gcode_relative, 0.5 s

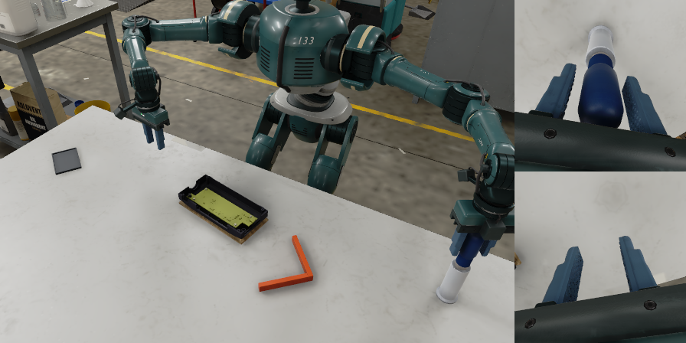R 448 -260 106, 0 1 -100, -16 -99 -1, 40. L 463 617 166, 1 0 -100, -50 87 0, 50. Base. Camera 1180 531 854, -66 -39 -64, -51 86 0

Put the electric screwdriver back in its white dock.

T2 G91 G1 X-0.1 Y0.2 Z77.8
